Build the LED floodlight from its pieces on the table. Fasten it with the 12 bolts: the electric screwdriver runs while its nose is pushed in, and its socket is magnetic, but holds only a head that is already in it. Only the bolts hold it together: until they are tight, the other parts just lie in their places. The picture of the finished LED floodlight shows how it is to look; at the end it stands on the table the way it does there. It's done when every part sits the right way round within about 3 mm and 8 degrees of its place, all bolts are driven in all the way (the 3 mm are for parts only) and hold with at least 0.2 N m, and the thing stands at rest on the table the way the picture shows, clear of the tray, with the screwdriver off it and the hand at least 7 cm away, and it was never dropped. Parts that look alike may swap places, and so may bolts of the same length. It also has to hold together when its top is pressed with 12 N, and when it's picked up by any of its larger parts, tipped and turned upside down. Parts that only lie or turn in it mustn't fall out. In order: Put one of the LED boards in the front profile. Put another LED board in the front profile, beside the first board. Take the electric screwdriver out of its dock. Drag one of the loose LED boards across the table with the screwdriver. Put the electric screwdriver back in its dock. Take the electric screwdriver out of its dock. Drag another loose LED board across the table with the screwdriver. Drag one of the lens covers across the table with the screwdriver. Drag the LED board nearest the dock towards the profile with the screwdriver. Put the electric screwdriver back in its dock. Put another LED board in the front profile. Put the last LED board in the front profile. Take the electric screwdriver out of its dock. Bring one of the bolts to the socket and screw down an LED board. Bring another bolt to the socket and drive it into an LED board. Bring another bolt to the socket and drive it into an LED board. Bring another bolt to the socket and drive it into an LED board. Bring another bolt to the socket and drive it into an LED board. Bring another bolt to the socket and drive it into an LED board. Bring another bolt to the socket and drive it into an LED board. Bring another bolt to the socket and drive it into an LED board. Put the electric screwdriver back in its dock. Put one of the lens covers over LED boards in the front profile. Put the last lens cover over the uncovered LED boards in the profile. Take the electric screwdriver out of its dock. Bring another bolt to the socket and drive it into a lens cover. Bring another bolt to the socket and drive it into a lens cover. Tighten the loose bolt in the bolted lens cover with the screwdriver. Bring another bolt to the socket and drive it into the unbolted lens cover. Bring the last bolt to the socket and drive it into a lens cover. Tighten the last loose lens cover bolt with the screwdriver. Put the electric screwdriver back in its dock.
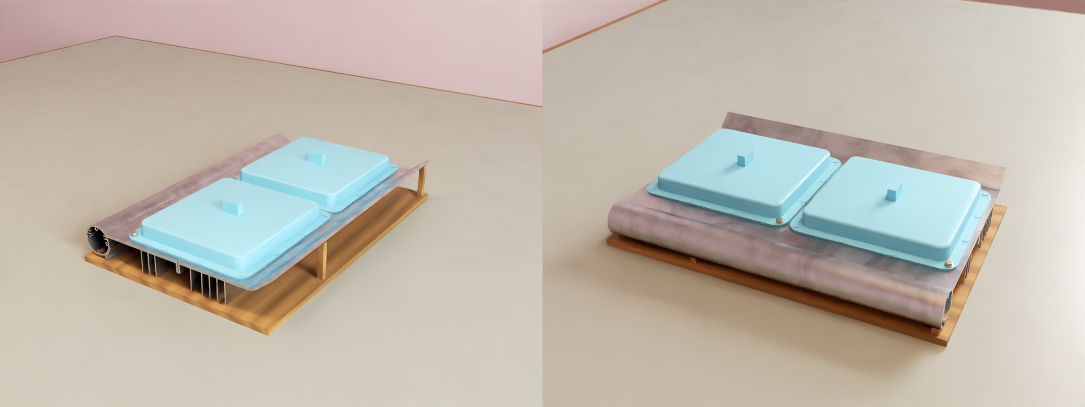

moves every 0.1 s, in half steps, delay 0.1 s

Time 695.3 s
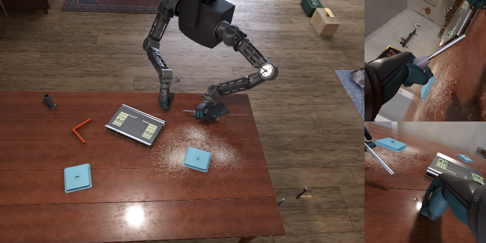C553 R507851536526596490465500406003t518534606i518560608m506543574r490540566e471815649 L556837499494573432569552550000t536438603i520466572m506466571r491470565e647757534

hold
Lm500489485
hold
hold
hold
Li502490485
hold
Lr499487489
hold
hold
hold
hold
Lr498487489
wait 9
Lr499487489
hold
hold
hold
hold
R512504496
R526512493
R530516493
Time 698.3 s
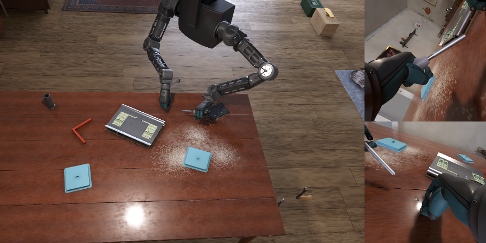C553 R510852535526596490465500406003t518534606i518560608m506543574r490540566e473815648 L556837499494573432569552550000t536438603i520465572m505466571r491470565e647757534

R522516495
R510518497
R504518498
R502512499 Li502491484
